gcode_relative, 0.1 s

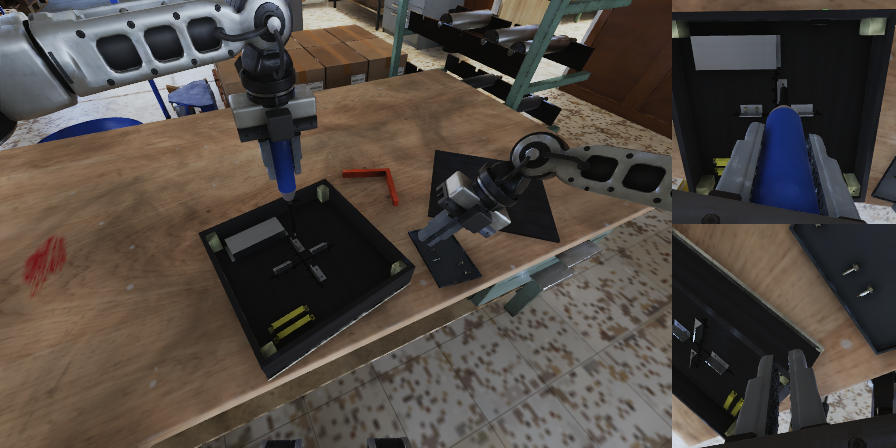R 449 -178 859, 1 54 -84, -21 -82 -53, 10. L 502 80 977, 0 0 -100, 34 -94 0, 31. Base. Head -1 48. Camera 119 -1 1265, 67 -1 -75, -1 -100 0

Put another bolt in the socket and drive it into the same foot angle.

T1 G91 G1 X2.4 Y-6.4 Z-1.2 A-3.8 B2.9 C-5.9 S9.8
T2 G91 G1 X0.0 Y0.0 Z0.0 A0.0 B0.0 C0.0 S0.5
